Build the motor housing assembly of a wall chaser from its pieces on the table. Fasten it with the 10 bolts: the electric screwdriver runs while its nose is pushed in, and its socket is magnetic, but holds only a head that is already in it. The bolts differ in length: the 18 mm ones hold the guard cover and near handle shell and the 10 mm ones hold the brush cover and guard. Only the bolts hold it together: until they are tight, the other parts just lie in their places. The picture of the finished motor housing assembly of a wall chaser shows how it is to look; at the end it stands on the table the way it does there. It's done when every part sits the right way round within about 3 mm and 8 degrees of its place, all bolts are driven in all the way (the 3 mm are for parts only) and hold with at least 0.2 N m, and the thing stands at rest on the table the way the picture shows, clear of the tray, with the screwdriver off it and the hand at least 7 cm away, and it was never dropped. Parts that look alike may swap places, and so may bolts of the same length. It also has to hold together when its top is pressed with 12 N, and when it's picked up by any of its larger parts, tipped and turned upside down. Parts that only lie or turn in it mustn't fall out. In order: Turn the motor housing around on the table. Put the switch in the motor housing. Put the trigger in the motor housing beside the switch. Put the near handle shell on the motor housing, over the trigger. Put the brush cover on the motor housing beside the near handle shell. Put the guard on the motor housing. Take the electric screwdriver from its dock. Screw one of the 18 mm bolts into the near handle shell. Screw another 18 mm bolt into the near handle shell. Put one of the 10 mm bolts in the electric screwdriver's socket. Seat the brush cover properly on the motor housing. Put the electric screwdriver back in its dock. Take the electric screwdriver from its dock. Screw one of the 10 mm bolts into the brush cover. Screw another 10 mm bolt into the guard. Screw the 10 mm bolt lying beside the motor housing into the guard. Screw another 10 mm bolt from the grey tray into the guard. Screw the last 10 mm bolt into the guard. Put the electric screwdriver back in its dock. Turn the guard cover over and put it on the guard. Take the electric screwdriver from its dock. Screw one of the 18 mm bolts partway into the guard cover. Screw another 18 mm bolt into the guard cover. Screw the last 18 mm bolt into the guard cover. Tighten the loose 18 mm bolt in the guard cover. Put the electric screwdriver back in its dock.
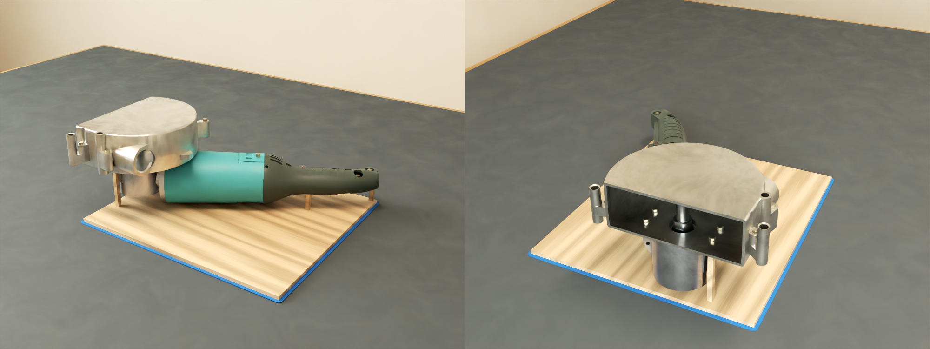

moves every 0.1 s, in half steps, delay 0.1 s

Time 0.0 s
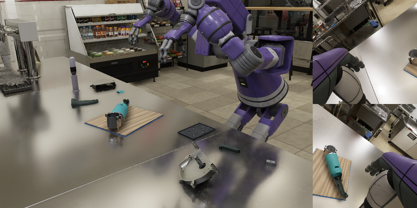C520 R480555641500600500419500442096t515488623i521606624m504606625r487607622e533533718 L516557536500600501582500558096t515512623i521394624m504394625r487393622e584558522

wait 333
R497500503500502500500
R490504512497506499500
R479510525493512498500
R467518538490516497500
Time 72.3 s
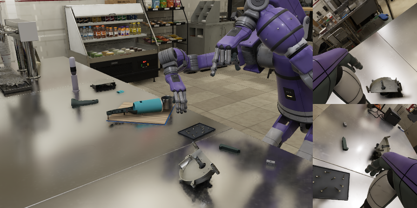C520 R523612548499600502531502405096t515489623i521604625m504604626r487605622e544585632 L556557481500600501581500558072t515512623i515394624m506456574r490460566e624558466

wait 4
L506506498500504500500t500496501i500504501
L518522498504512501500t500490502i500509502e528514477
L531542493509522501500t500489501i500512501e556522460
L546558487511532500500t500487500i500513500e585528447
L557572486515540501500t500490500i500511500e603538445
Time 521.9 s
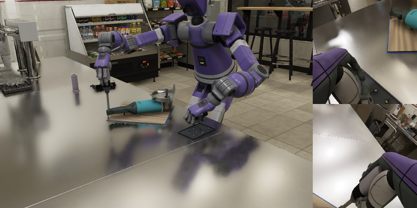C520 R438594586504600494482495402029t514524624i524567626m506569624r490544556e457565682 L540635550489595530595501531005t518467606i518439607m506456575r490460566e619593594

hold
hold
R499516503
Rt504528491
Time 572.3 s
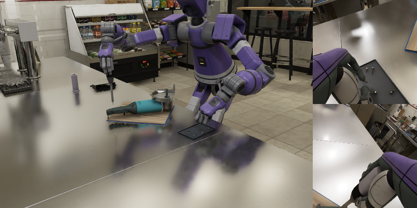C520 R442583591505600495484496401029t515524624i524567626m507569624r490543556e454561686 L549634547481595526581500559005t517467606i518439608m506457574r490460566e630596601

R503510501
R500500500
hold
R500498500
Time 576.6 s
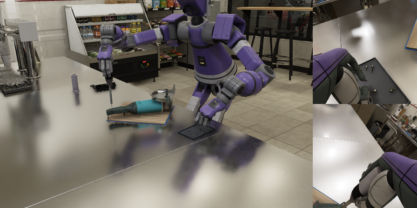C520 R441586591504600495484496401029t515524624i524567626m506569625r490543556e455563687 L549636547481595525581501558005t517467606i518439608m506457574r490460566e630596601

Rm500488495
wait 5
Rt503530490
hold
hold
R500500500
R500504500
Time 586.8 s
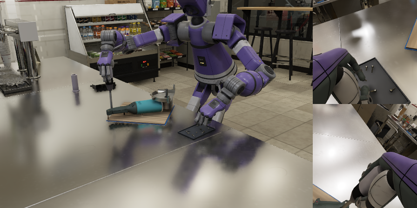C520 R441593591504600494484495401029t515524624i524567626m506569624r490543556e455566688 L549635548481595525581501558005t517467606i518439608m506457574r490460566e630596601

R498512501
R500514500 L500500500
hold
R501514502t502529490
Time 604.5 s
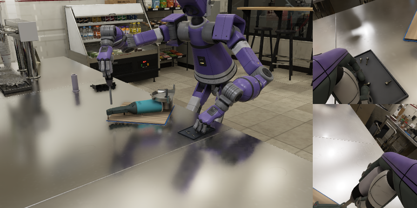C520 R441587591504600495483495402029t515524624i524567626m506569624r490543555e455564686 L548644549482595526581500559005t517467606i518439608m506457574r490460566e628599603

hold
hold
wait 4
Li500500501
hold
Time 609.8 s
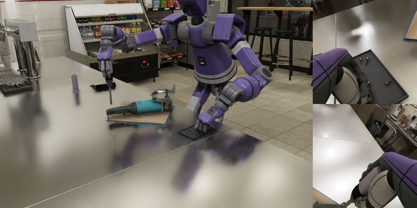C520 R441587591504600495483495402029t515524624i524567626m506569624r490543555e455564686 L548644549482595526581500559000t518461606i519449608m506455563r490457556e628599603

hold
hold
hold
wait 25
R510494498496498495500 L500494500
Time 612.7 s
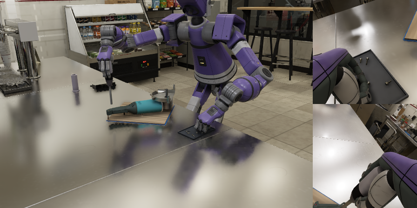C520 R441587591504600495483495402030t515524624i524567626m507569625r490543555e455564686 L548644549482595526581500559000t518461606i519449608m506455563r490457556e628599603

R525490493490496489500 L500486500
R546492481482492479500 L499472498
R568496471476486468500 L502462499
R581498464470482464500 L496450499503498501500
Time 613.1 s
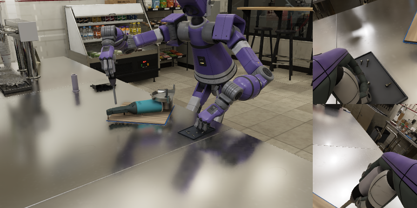C520 R447586589513598487485489402030t515524624i524567626m507569625r490543555e455566687 L548641549482595526581500559000t518461606i519449608m506455563r490457556e629598602

R587500459467482461500 L485438499508496505500
R586504460466482459500m499488495e526556490 L467450502521488510500
R584504463468482459500 L446476505533480514500
R587506464468482459500 L431492508541476519500
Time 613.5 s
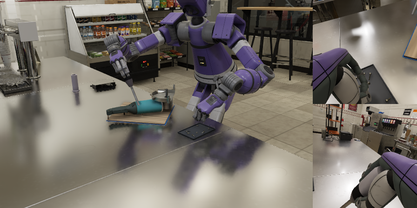C520 R466585580543585469493469405029t515524624i524567626m506569624r490543555e460578685 L544630549477592532578498562000t518461606i519449608m506455563r490457556e627596600

R585510465467484461500 L429496509544476520500
R571532472474488471500 L431494510541476519500
R544556482487494483500 L438494512536478517500
R526552488t503530490 L450496510531482514500
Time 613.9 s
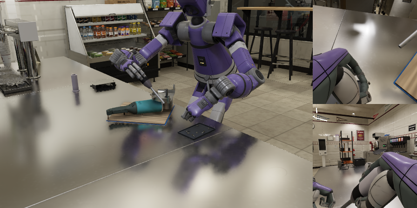C520 R485588572567562459493451413029t515524624i524567626m505569624r490543555e470591681 L529628552458574552567487573000t518461606i519449608m506455563r490457556e615600599

R518528491 L462496506523486511500
R512510493i498484495 L475498503514490508500
R505504496
hold
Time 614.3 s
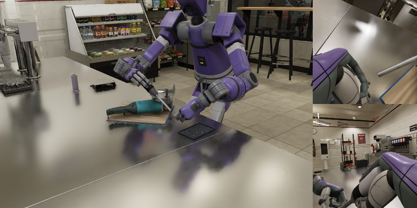C520 R489596570569559459492450414029t514524624i524567626m505569624r490543555e475596679 L519626553446559559561479577000t518461606i519449608m506455563r490457556e609603600

R501500502
hold
hold
hold
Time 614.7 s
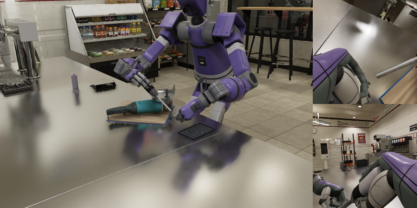C520 R489597570569559459492450414029t514524624i524567626m505569624r490543555e475596679 L519627553445559559561479577000t518461606i519449608m506455563r490457556e609603600

hold
Rt504530490
hold
hold
hold
hold
R500498500
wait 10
Ri497483494
hold
hold
Ri498484495
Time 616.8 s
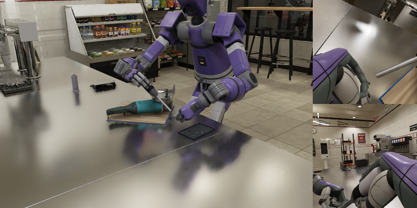C520 R489597570569559459492450414029t514523624i523567626m505569624r490543555e475596679 L519627553445559559561479577000t518461606i519449608m506455563r490457556e609603600

hold
hold
hold
Lt502488493
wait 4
Rt505530490
hold
hold
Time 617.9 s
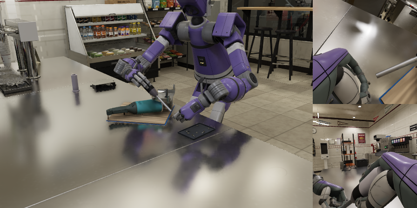C520 R489597570569559459492450414029t515523624i524567626m505568624r490543555e475596679 L519627553445559559561479577000t518461606i519449608m506455563r490457556e609603600

Rt504530490m501489496
hold
Rt503530490
hold
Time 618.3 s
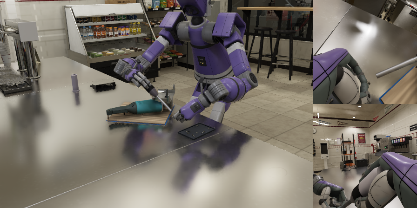C520 R489597570569559459492450414029t515523624i524567626m506568624r490543555e475596679 L519627553445559559561479577000t518461606i519449608m506455563r490457556e609603600

hold
hold
hold
Rt504530490
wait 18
Rt505530490
hold
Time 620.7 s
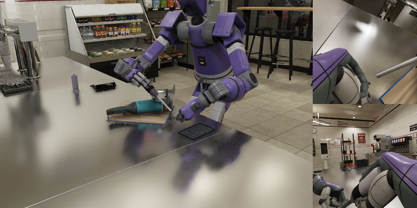C520 R489597570569559459492450414029t515523624i524567626m507569624r490543555e475596679 L519627553445559559561479577000t518461606i519449608m506455563r490457556e609603600

hold
hold
Rt503530490
hold
hold
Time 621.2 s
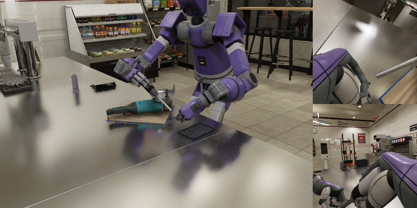C520 R489597570569559459492450414029t516523624i524567626m507568624r490543555e475596679 L519627553445559559561479577000t518461606i519449608m506455563r490457556e609603600

hold
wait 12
R503498501
R507502502
R511506502
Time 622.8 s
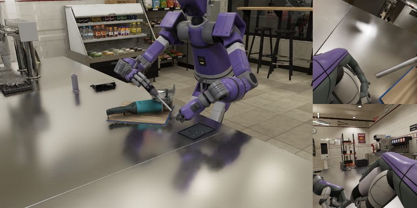C520 R490597570569559459492450414029t515523624i524567626m507568624r490543555e475596680 L519627553445559559561479577000t518461606i519449608m506455563r490457556e609603600

R513506500
R510504498
R508504499 L500498500
hold
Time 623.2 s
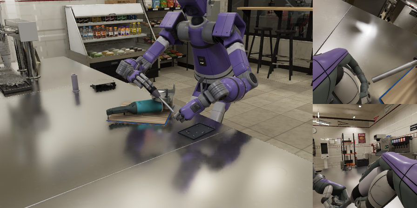C520 R492598570569559459492450414029t515523624i524567626m507568624r490543555e476597680 L519627553445559559561479577000t518461606i519449608m506455563r490457556e609603600

hold
R500498500
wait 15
Rm499489497
hold
hold
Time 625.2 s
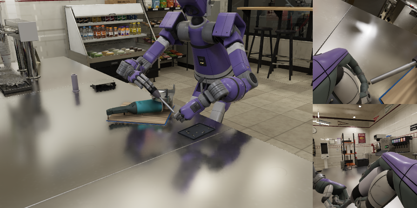C520 R492599569569559459492450414029t515523624i524567626m506568625r490543555e476597680 L519626553445559559561479577000t518461606i519449608m506455563r490457556e609603600

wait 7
Rm501489496
Rt503530490 Li503512491
hold
hold
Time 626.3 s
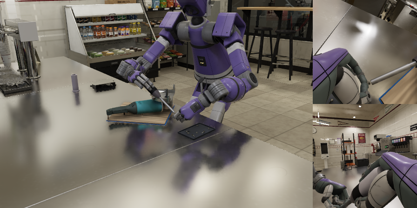C520 R492599569569559459492450414029t515523624i524567626m507568625r490543555e476597680 L519626553445559559561479577000t518461606i519449608m506455563r490457556e609603600

hold
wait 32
R497496499
hold
R500498500
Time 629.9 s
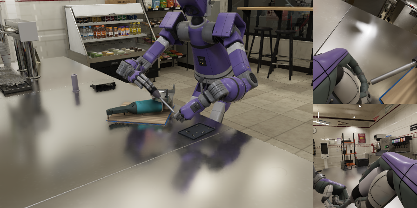C520 R492598569569559459492450414029t515523624i524567626m507568625r490543556e476597680 L519626553445559559561479577000t518461606i519449608m506455563r490457556e609603600

R502500499
R504502499
R504502499
R506502498
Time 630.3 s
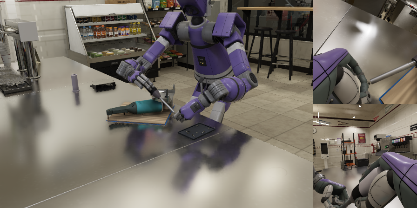C520 R493599569569559459492450414029t515523624i524567626m507568625r490543556e477597679 L519626553445559559561479577000t518461606i519449608m506455563r490457556e609603600

R506502498
R508504497
R509506497
R509506497500498500500
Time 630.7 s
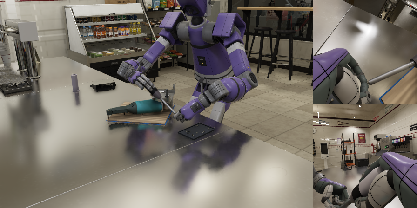C520 R493599569569559459492450414029t515523624i524567626m507568625r490543555e477598679 L519627553446559559560479577000t518461606i519449608m506455563r490457556e609603600

R509506497
R509506495
R509506495
R509506497
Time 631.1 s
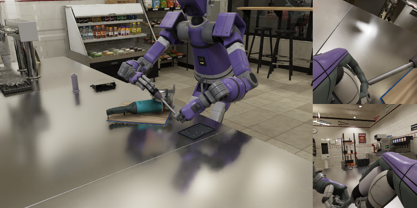C520 R494600568569559459492450414029t515523624i524567626m507569625r490543556e478598678 L520627553446559559560479577000t517461606i519449608m506455563r490457556e609603600

Rm499488495
R506506500
Rt505530490
hold
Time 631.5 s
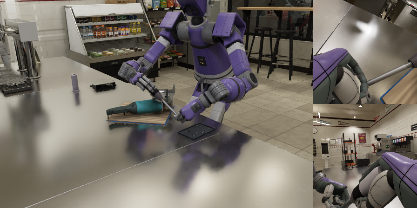C520 R495600568569559459492450414029t514524624i524567626m506569624r490543556e478598678 L520627553446559559560479577000t517461606i519449608m506455563r490457556e609603600

hold
hold
R503502501
R501500502
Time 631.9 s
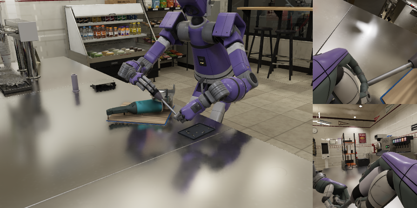C520 R495600568570559459492450414029t515524624i524567626m506569624r490543556e478598678 L520627553446559559560479577000t517461606i519449608m506455563r490457556e609603600

R501498502
R500498500
R500500500
hold
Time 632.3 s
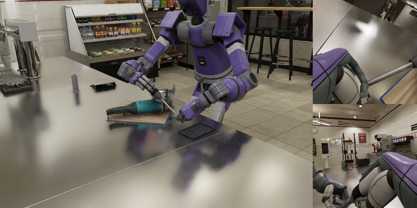C520 R494600568570559459493450414029t515523624i524567626m506568624r490543556e478597678 L520627553445559559560479577000t517461606i519449608m506455563r490457556e609603600

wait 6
R502500499
hold
Li503511492
hold
hold
hold
Rt503530490
hold
hold
Rt504530490
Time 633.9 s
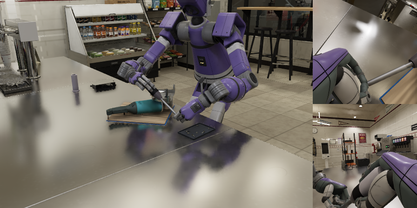C520 R494600568570559459493450414029t515523624i524567626m506569624r490543556e478597678 L519627553445559559560479577000t517461606i519449608m506455563r490457556e609603600

hold
Lt502492496i502507496
Lt500499499i500501499
Lt500501500i500499500
Lt500502500i500498500
Lt500503500i500498500
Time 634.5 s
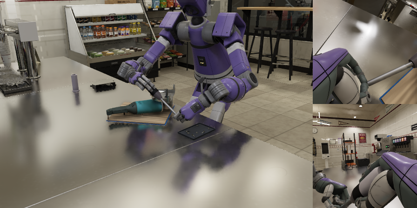C520 R494600568570559460493450414029t515523624i524567626m506568624r490543556e478597678 L519627553445559559560479577000t517462606i519448608m506455563r490457556e609603600

Lt500503500i499497500
Lt500507501i498490500m500501503r500501503
Li498489500m500502507r500502506
Lt500503500i499490499m500502507r500502506
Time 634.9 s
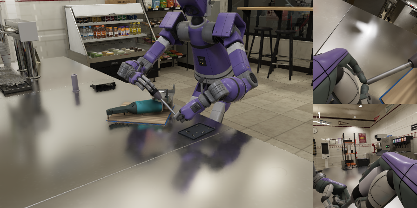C520 R494600568570559459493450414029t515523624i524567626m506568624r490543556e478597678 L519627553445559559560479577002t517466606i518443608m506455563r490457557e609603600

Rm500489496 Lm500500506r500501505
Li500501500m500500505r500501504
Li500503501r500500503
Rt503530490 Lm500500502
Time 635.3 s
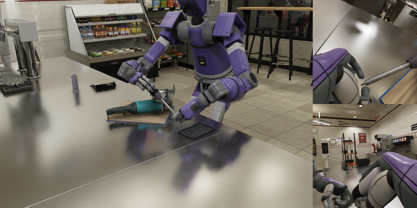C520 R494600568570559459493450414029t515523624i524567626m506568624r490543556e478598678 L519626553445559559561479577009t517469606i517434607m506457572r490460564e609603600

Li500502500
hold
hold
hold
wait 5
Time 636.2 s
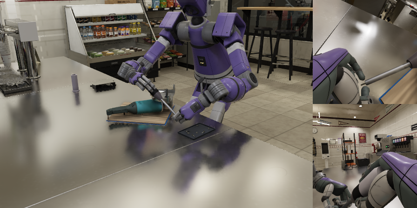C520 R494600568570559459493450414029t515523624i524567626m506568624r490543556e478598678 L519626553445559559561479577007t517469606i518437608m506457574r490460566e609603600

hold
hold
hold
hold
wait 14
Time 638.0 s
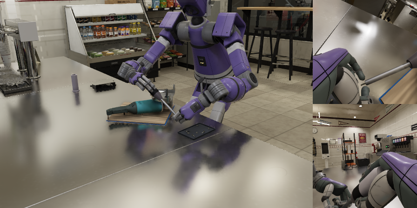C520 R494600568570559459493450414029t515523624i524567626m506568624r490543556e478598678 L519626553445559559561479577007t517469606i518437608m506457574r490460566e609603600

hold
hold
hold
hold
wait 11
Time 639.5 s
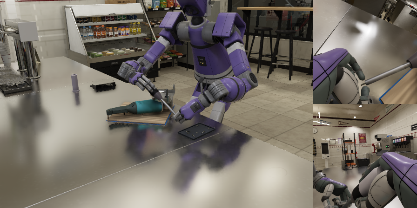C520 R494600568570559459493450414029t515523624i524567626m506568624r490543556e478598678 L519626553445559559561479577007t517469606i518437608m506457574r490460566e609603600

hold
hold
hold
hold
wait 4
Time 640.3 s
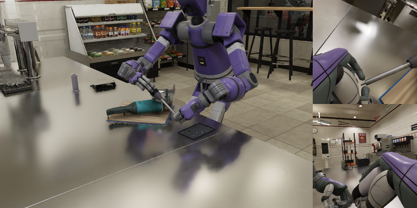C520 R494600568570559459493450414029t515523624i524567626m506568624r490543556e478598678 L519626553445559559561479577007t517469606i518437608m506457574r490460566e609603600

hold
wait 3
R495494504 L511494490
R488486507m501489497 L523486477i500501500
R481470511 L536482472497486492500t500499499i500502499
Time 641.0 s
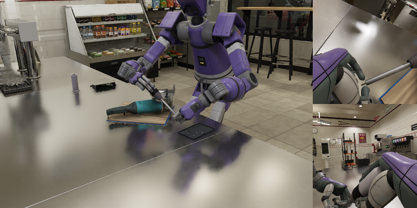C520 R494600568570559459493450414029t515523624i524567626m506568624r490543556e478598678 L520626553445559559561479577007t517469606i518437608m506457574r490460566e609602599

R480452516e473482512 L542486474494470485500t500499500i500501500
R487430511 L539496484492458479500
R494416507501500502500 L530504495491452476500e543506518
R490420519507500514500m499489496 L526506501491450476500
